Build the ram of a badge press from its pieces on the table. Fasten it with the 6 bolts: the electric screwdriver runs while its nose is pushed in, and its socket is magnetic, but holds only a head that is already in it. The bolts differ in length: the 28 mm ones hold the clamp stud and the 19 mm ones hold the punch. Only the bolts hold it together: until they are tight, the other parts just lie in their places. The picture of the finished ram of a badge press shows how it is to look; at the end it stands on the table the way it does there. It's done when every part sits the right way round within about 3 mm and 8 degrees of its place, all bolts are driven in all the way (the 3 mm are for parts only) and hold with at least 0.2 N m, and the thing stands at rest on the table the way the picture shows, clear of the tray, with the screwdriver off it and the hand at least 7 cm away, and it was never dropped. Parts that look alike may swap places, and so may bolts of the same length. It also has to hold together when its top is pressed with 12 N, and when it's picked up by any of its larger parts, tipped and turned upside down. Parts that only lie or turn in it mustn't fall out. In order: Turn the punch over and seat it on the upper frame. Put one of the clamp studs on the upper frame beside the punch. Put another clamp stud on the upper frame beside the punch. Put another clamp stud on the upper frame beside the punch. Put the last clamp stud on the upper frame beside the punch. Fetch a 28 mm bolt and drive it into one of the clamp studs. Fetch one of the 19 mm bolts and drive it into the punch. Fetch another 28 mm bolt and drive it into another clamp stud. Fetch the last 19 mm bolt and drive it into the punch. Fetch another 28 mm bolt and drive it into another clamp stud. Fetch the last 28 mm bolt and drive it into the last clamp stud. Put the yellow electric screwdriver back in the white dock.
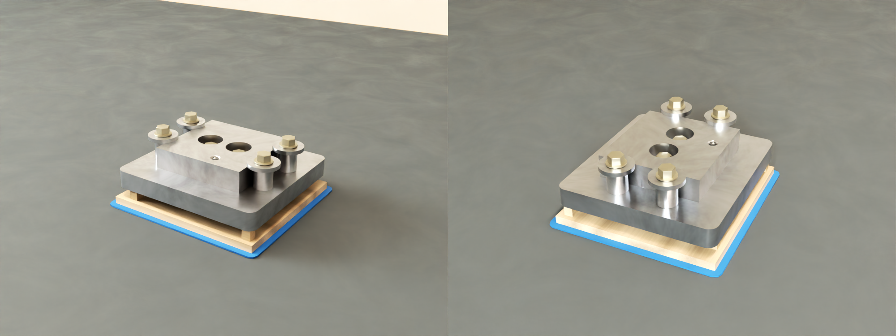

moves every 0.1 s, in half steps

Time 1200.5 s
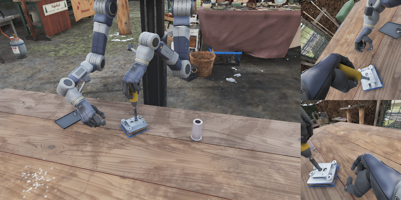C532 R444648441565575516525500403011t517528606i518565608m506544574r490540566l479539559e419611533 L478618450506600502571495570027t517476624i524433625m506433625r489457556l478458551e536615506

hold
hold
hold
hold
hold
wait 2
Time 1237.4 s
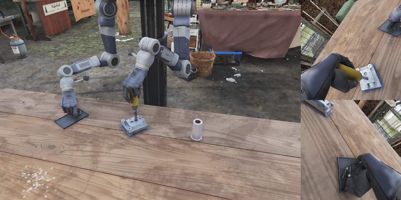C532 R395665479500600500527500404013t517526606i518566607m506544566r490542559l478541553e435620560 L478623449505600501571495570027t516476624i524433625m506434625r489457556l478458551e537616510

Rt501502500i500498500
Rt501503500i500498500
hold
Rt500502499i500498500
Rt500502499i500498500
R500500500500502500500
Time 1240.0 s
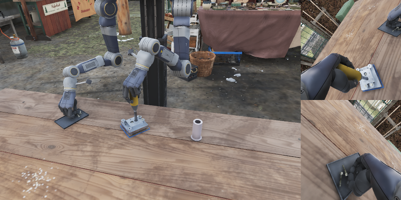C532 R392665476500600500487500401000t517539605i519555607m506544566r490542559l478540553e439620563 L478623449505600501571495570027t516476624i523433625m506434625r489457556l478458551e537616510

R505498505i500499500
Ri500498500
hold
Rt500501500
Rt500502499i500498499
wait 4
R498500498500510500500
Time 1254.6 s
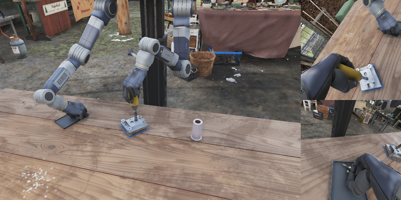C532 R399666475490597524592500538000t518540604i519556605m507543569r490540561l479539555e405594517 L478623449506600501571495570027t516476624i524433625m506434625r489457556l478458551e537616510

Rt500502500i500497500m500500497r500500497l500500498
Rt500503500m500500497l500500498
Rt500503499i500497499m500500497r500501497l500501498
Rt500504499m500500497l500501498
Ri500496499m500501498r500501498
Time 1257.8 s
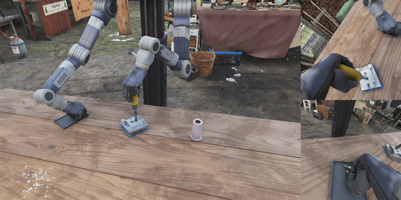C532 R399666475490597524592500538000t518540605i520555606m507545563r489543556l478542551e405594517 L478622450505600501571496570027t516476624i524433625m506433625r489457556l478458551e537616510

L500508502
hold
L502506502
hold
L498508504t494469489m501508497
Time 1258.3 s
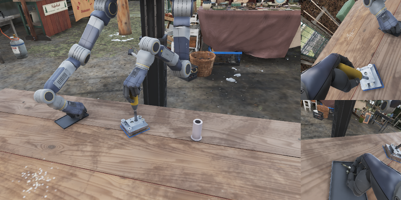C532 R399666475490597524592500538000t518540605i520555606m507545563r489543556l478542551e405594517 L478622449506600501571495571026t524475624i523432625m505436625r489457556l478458551e537616510

Lt491469489
hold
Lm500511496
L500508502t500469489
Lt501469489
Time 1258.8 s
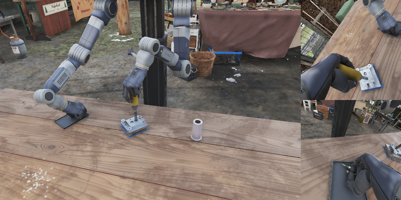C532 R399666475490597524592500538000t518540605i520555606m507545563r489543556l478542551e405594517 L478623450506600501571495570027t515475624i524433625m506433625r489457556l478458551e537616510

L502508502
L502508502
hold
L500508502
hold
hold
hold
hold
hold
Lt502469489
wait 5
Le488504516
hold
hold
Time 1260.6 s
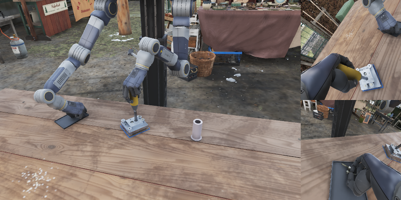C532 R399666475490597524592500538000t518540605i520555606m507545563r489543556l478542551e405594517 L478623450506600501571495570027t515475624i524433625m506433625r489457556l478458551e536617512

L502510502
L502508502
hold
hold
Lt502469489
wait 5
Lt503469489
hold
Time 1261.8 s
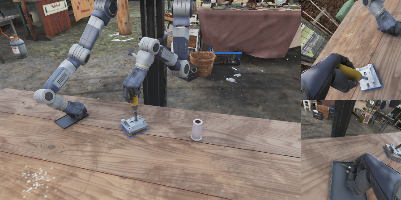C532 R399666475490597524592500538000t518540605i520555606m507545563r489543556l478542551e405594517 L478623450505600501571495570027t516475624i524433625m506433625r489457556l478458551e536617512

hold
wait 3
L500504502
L500500502
L500496502
L500496502
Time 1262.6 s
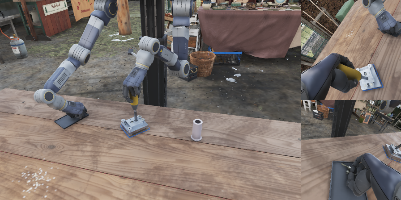C532 R399666475490597524592500538000t518540605i520555606m507545563r489543556l478542551e405594517 L478622450506600501571495570027t516475624i524433625m506433625r489457556l478458551e535616511

L500498502
L500498502
L500492502
Rt501504498 L500488502m500512496
L500484502
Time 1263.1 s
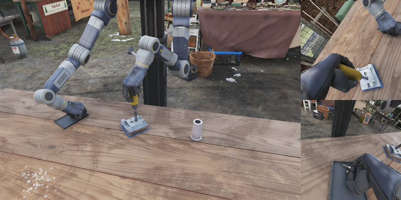C532 R399666475490597524592500538000t518540605i520555606m507545563r489543556l478542551e405594517 L478621450506600501571495570027t516475624i524432625m506433625r489457556l478458551e535616510

L500482502
hold
hold
hold
hold
hold
hold
hold
hold
hold
hold
hold
hold
hold
hold
Lm500512495
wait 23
Li497516495
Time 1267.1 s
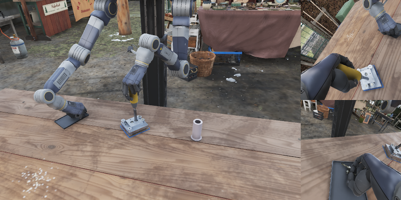C532 R399666475490597524592500538000t518540605i520555606m507545563r489543556l478542551e405594517 L478619450506600501571495570027t516475624i524432625m506433625r489457556l478458551e535616509

hold
hold
hold
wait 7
L500494502
R500498502t501505498 L500488502
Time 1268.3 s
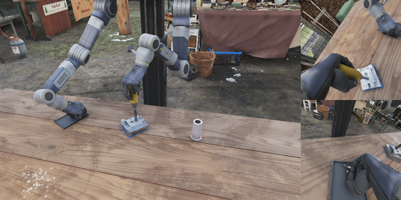C532 R399666475490597524592500538000t518540605i520555606m507545563r489543556l478542551e405594517 L478619450506600501571495570028t516475624i523432625m506433625r489457556l478458551e535616509

R500492502 L502480502502498500500
R500482502 L508476503504494504500
R504472502500502500500 L516474502509486507500
R514462498502508500500i500495498e491502509 L530478501517474510500
R528456495504516498500 L540482499524464513500
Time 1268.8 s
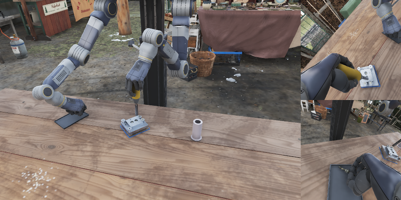C532 R400659475491596525594500534000t519540605i519555607m507545563r489543556l478542551e403596519 L482614450499599512561492579028t516475624i523432625m506433625r489457556l478458551e534615506

R541456489506526497500 L548490500528458517500
R554458482505536495500 L550496500530454519500t502469489
R566462478507544495500 L552504500530454519500
R572470478507548495500 L552506500530454519500
R574478475507550495500 L551508502530454519500
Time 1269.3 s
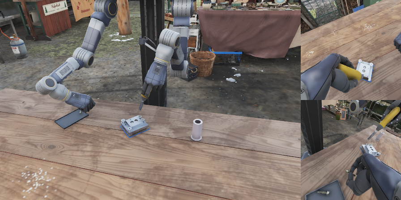C532 R417649469506595531600495497000t519540605i519555607m507545563r489543556l478542551e407600522 L494614451471590533526474593028t516475624i523432625m506433625r489457556l478458551e535616509

R576482475507550495500 L551510502530454519500
R576484475509550493500 L553512502530454519500
R576486475509552493500 L553512504530454519500
R573486473507554495500 L551512506530456519500
R571486474507554495500 L549512506530456519500
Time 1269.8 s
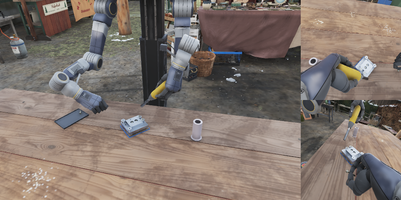C532 R438645461526591531586492450000t519540605i519555607m507545563r489543556l478542551e417609528 L507618451440571537493449586027t516475624i523432625m506433625r489457556l478458551e537618514

R574488475509552495500 L551514504530454519500
R578490477509552495500 L551516504530454519500t502470489
R578494479507554495500 L549516506530456519500m500513495
R578498481507554493500 L549516506530456519500
R576502481507552493500 L549518506530454519500i499516495
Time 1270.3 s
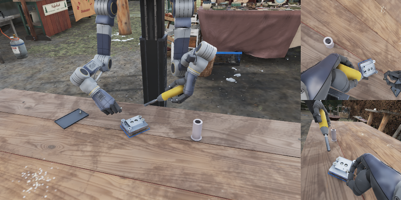C532 R458644455543588523556494417000t519540605i519555607m507545563r489543556l478542551e428616538 L518621452418551525474427563027t516475624i523432625m506433625r489457556l478458551e538619519

R574506479507552495500 L547522509532454518500
R572510480507552495500 L546524511530456517500
R566514482507548495500 L537526510528460517500
R555520486505538495500 L525528505522466514500
R539526489502526498500 L506528501515476508500
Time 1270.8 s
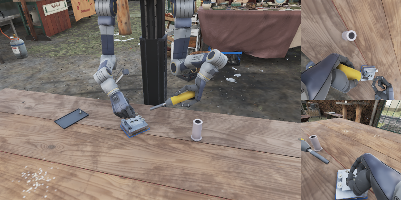C532 R477647448553584508515499401000t519540605i519555607m507545563r489543556l478542551e434618546 L528628452405532501469409529027t516475624i524432625m506433625r489457556l478458551e538620524

R520530496502514498500 L490528501509488505500
R504528500502506500500 L480524500504496502500
R498520502500502500500 L482516502
R500510502 L490508503
R500504502
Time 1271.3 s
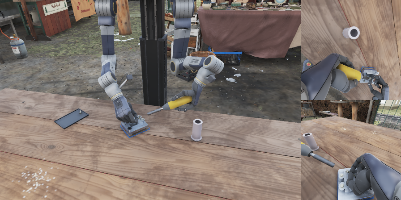C532 R480653447554584505508500400000t519540605i519555607m507545563r489543556l478542551e435619547 L525634452405530497470407523027t516475624i524432625m506433625r489457556l478458551e538620529

L498498502498500500500
R498498502
Rt500505498i501495497
hold
hold
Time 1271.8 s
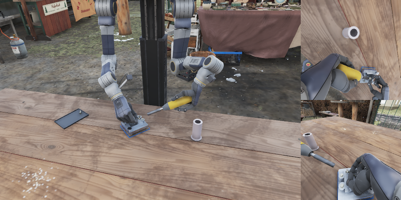C532 R479653447554584505508500400000t518540606i519555607m507545563r489543556l478542551e435619547 L525634452405530496470408523027t516475624i524432625m506433625r489457556l478458551e538620529

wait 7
Lt503470489
hold
hold
hold
hold
hold
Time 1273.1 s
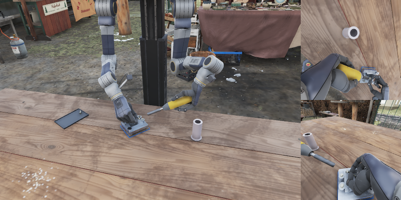C532 R479653447554584505508500400000t518540606i519555607m507545563r489543556l478542551e435619547 L525634452405530496470408523027t516475624i524432625m506433625r489457556l478458551e538620529

hold
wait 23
Rt500504498
R498500502 L498498502
R494502503 L494502503
R490506503 L488504501
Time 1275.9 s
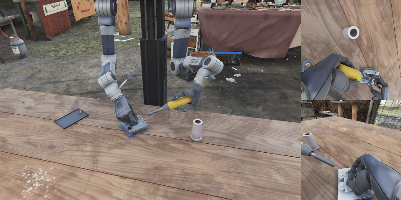C532 R479654447554584505508500400000t518540606i519555607m507545563r489543556l478542551e435619548 L525634452405530496470408523027t516475624i524432625m506433625r489457556l478458551e538620529

R488508503 L482508502
R486510504 L478510501
R488508501 L478512501500498502500
R492506501 L480512500
R494502501498502500500 L482510502i497516495
